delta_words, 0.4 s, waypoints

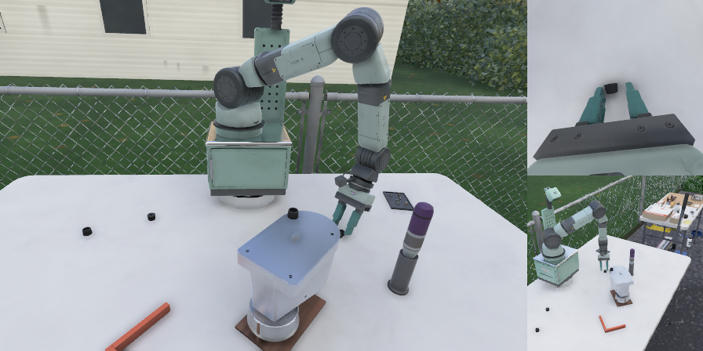R 251 525 713, -31 91 -27, -66 0 75, 38. Camera 551, 2 45 89, 100 -4 0

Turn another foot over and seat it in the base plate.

R right 4 down 7 near 4
